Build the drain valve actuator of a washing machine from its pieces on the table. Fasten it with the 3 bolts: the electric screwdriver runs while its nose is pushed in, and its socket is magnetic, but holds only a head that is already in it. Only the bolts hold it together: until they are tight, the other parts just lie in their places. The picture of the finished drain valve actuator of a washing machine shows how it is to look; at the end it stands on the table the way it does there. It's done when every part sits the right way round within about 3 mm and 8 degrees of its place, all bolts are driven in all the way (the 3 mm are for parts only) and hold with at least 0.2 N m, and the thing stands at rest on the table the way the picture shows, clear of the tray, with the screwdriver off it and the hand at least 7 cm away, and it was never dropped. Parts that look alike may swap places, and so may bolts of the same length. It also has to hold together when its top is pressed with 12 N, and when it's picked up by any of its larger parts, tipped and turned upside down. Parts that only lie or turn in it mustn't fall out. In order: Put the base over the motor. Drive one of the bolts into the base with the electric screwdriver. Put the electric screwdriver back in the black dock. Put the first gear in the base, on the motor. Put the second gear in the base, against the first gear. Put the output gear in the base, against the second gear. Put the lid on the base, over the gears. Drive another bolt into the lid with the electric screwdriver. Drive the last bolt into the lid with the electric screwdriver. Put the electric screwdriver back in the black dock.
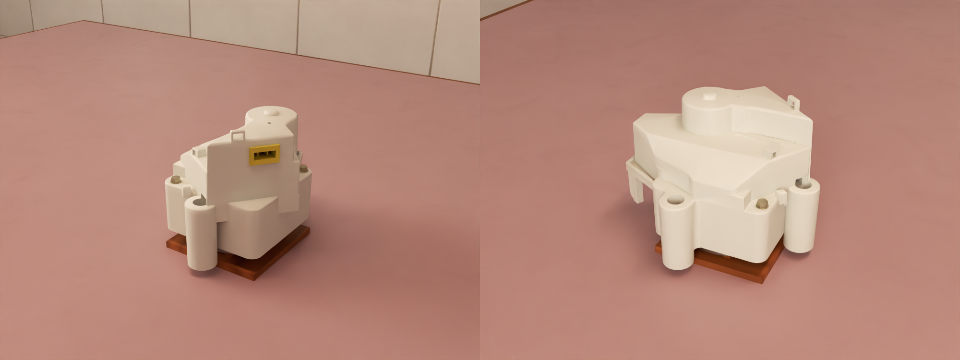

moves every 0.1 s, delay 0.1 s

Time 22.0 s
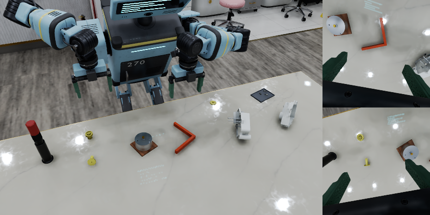C543 R435655440500600500594500534110e370590480 L524661448499600500594501535110e580626497

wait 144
R500498500 L500498500
R500492500e499493501 L500492500e498501498
R500483501499500500500e499484502 L500482501499500500500
R500476500e500476503 L499476501e496489499
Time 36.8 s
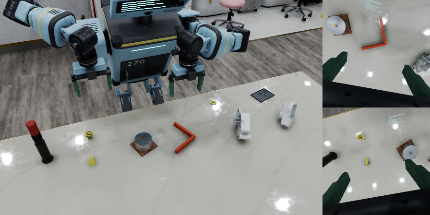C543 R435652440500600500594500534110e370589480 L524658448499600500594501535110e580627497

R500473501e501472503 L500473500
R500472500e501470503 L500473500
R500476500e501472501 L500475500e495483501
R500483500e501477499 L500484500
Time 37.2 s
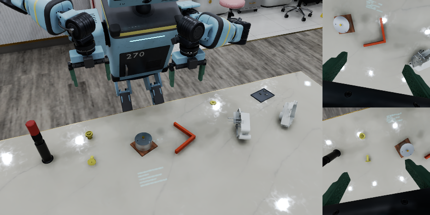C543 R435640440500600499594500534110e370578482 L524646448500600499594501535110e578618497

R500493499501500500500 L500495499501500500500e496498500
R500501498 L501501499
hold
hold
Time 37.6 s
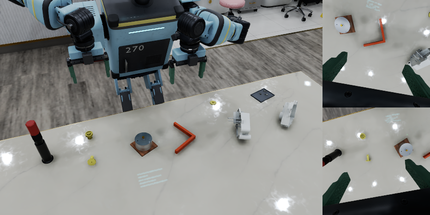C543 R435638440500600500594500534110e371571481 L524644448499600500594501535110e577617497

R500497501
hold
hold
hold
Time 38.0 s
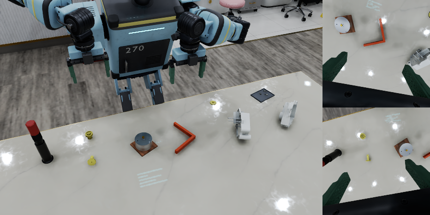C543 R435638440500600500594500534110e371571481 L524644448499600500594501535110e577617497

hold
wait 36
L501501500
L505504500501498500500
L511509500502495500500e508499505
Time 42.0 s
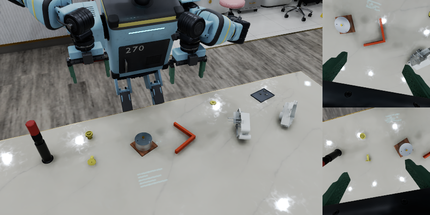C543 R435638440500600500594500534110e371571481 L524644448499600500594501535110e577617497

L519514500503491499500e514494510
L526519501503488499500e517490513
L532523501504485499500e518489516
Re499499499 L537527500505483498500e517490516
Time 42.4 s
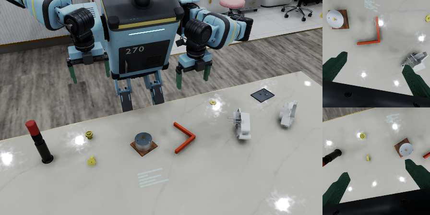C543 R435638440500600500594500534110e371572481 L532650448500600504589498546110e582615501

L540530500506482498500
L540532500506482498500
L540528500505482497500
L540533501505482496500
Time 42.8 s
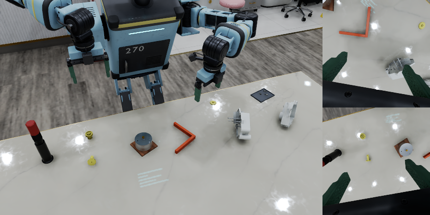C543 R435638440500600500594500534110e371572481 L549662448501599512573491567110e589615507

L538531500505482496500e508511506
L537530500505482496500
L539529499505482495500
L539529499505482494500
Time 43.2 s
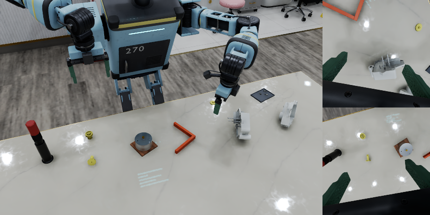C543 R435638440500600500594500534110e371572481 L566676449502598521551482584110e593621509

L539529499505482494500
L537528499505483494500
L533525500504486495500
L527521500503489496500
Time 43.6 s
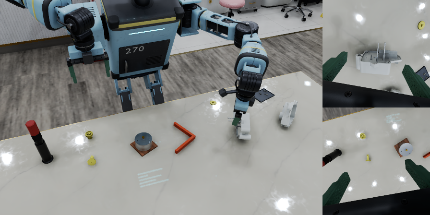C543 R435638440500600500594500534110e371572481 L583689448503596529525471592110e592627508

L519515500502492496500
L511509499501495497500
L505504499
hold
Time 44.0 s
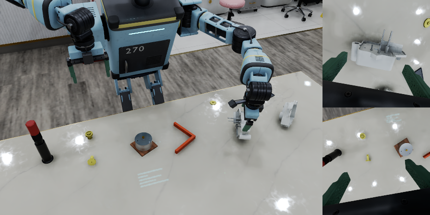C543 R435638440500600500594500534110e371572481 L592695449503594533511467594110e590631506

hold
hold
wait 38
L502503501
L505507503
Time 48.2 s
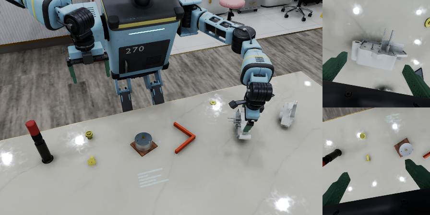C543 R435638440500600500594500534110e371572481 L592696448504594533511467594110e590631506

L507514505
L509521506
L508524508
L504522508
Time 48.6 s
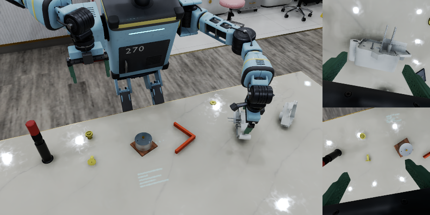C543 R435638440500600500594500534110e371572481 L595702450504594533511467594110e591634507

L502516506
L501510504
L500504502
L499502500500500501500
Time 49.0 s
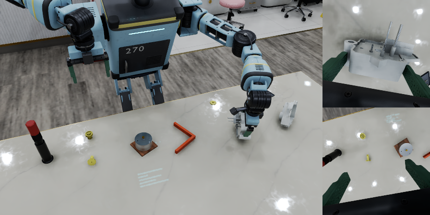C543 R435638440500600500594500534110e371572481 L596709453504594533511467594110e592638509

hold
L500500500
hold
hold
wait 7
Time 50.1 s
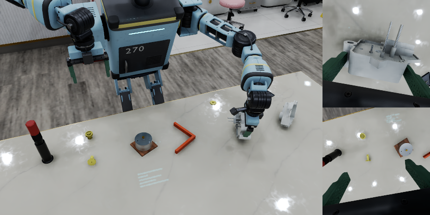C543 R435638440500600500594500534110e371572481 L596709453503594533511467594110e593638509

hold
hold
hold
L500500500500500500473
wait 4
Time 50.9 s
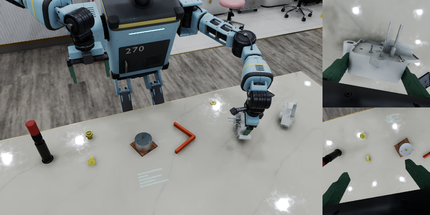C543 R435638440500600500594500534110e371572481 L596709453503594533511467594093e593638509

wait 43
R499499500500500499500
R498498499500501498500
R496497497499502497500
R495495496499503496500
R493494496499504494500e488504508
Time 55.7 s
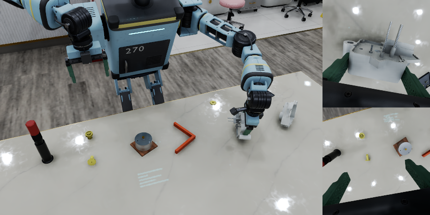C543 R434637439503600499594497533110e369573482 L596709453503594533511467594093e593638509

R491493495498504493500
R491491494498505491500
R490491494498505490500e480514511
R489490494498505489500
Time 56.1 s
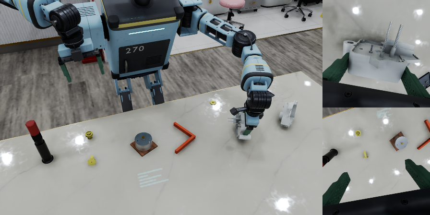C543 R431634437514599497596488527110e362577485 L596709453503594533511467594093e592638509

R488489494498506487500e477519513
R488490493498506485500
R489490492498505484500e476526511
R490491492498505484500
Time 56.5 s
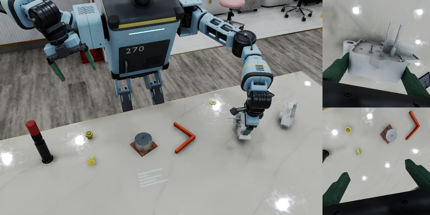C543 R426629435533594492593469520110e351586490 L596709453503594533511467594093e593638509

R493490493498504483500e480533508
R495491493498503481500e482537506
R497491493498502480500
R501491493499501480500e487543498
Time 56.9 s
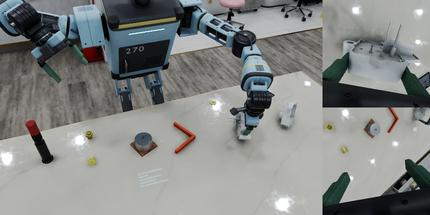C543 R422625431556582487583446515110e342600494 L596709453503594533511467594093e593638509

R506491493499500479500e492542494
R511489493499498479500
R515488494499496479500
R519488494499495479500e508547479
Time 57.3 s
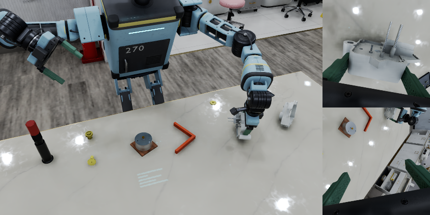C543 R425620428579560486561423517110e338619491 L596709453503594533511467594093e592638509

R525485495499494480500e513543475
R530485497499492482500
R534487499500490484500
R538489499502489487500e529526465
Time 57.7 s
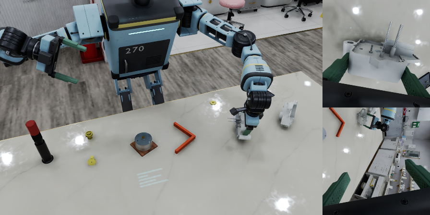C543 R435615426594534494534409522110e344638480 L596709453503594533511467594093e592638509

R543497499504488492500
R547505501505487498500e538514463
R550515502506487504500
R550525504507487510500e542502468
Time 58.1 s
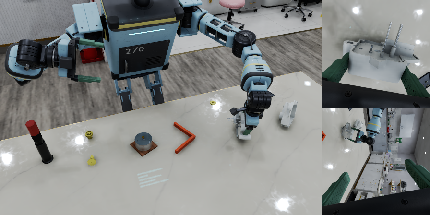C543 R454613426597522513519404521110e359648464 L596709453503594533511467594093e593638510

R547532505507488515500
R543535506505489518500e539492475
R539537508504490520500
R534536509503491522500e537487480
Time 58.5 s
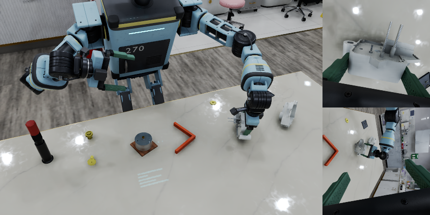C543 R475626429586538534534408517110e378647451 L596709453503594533511467594093e592638509

R529534509501493523500
R524531508499494523500e534482486
R520528508497494522500
R516526506496495522500e531481491
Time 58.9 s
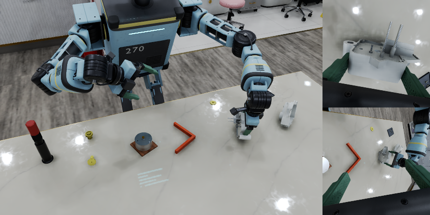C543 R488641433563563544561424521110e394641444 L596709453503594533511467594093e592638509

R512524504496496522500
R508519502495498520500e527481495
R506516501494498519500
R503513500493499517500e522482498
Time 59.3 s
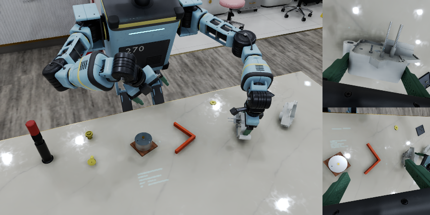C543 R494651435537583543581449530110e407633441 L596709453503594533511467594093e592638509

R501511499494499515500
R500508498494500513500
R500506498494500512500e515487500
R499504497495500510500
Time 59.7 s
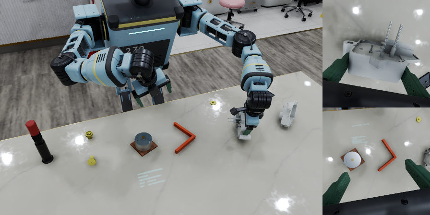C543 R494656435515593535590472534110e416627441 L596709453503594533511467594093e592638509

R499502497496500508500
R499501498497500505500
R499501499499500503500
hold
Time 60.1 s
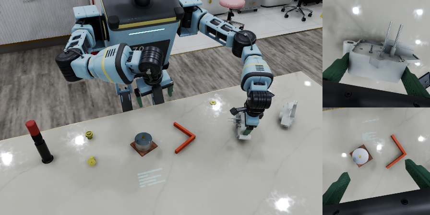C543 R494657433504596529592486536110e421623441 L596709453503594533511467594093e593638509

hold
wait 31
R500501500
R500507500499500501500 L500498500
R500516500 L500494500
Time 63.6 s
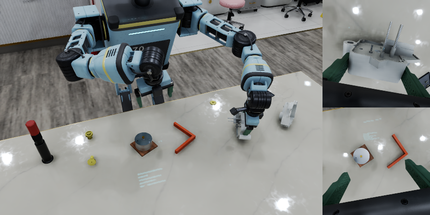C543 R494658433503596528592487536110e421623441 L596709453503594533511467594093e593638509

R501521500e497507500 L498488500
R501522500500501500500 L496483499500499501500
R500515500 L489480500499497504500
L480481501497494508500
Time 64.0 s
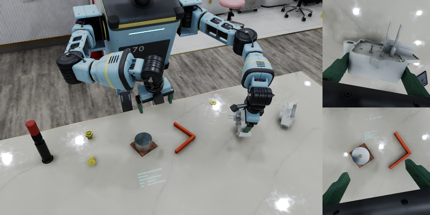C543 R494667433502596528593488535110e421626441 L595704453501594533510467594093e593636510

L468485499495491512500
R501499501 L457490497494489515500e509499511
L449493498494488518500
L445493499493487520500
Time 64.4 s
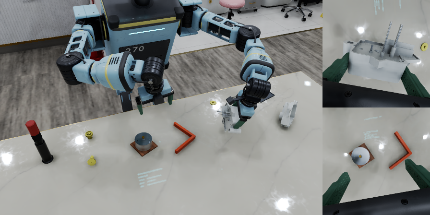C543 R494667433502596528593488535110e420627441 L579698452480595524502476597093e597634514

L444494498493486522500
L445493497494486522500
L446492496495486522500
L445491496495486523500e505515512
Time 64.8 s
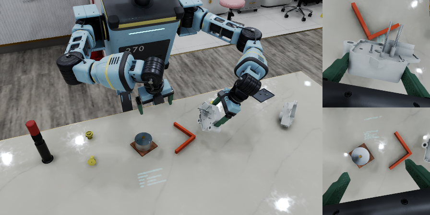C543 R494667433502596528593488535110e420627441 L555695451448585507488485598093e602639521

L445490496495487523500
L446491497495487523500
L446491497496488524500
L445490497496488524500
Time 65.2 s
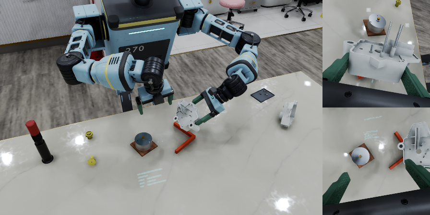C543 R494667433502596528593488535110e420627441 L531691449423563488473485595093e603647526

L445490496497489524500
L446490496497489524500
L452490496497490522500e485533501
L459491497497492520500
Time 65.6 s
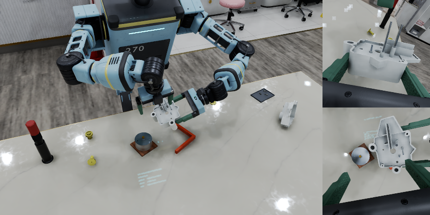C543 R494667433502596528593488535110e420627441 L508687447410532472464479591093e599660528

L469494498498495515500
R500500500 L480496499499496510500
L490497499499498505500
L496499500
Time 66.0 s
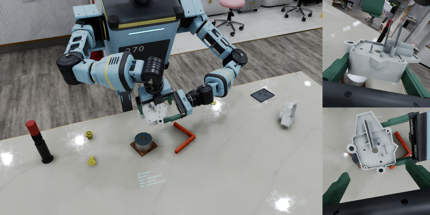C543 R494667433502596528593488535110e420627441 L497684446408514464462474589093e593671528

L499500500500500501500
hold
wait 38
R500501500
R500506502
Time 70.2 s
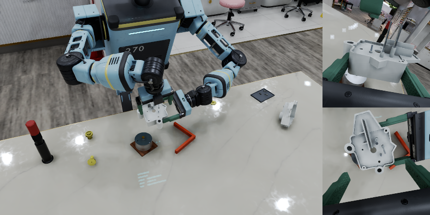C543 R494667433502596528593488535110e420627441 L496684446408513464462474589093e592673528

R500512503
R500519504501500500500
R500525506
R500529507501500500500
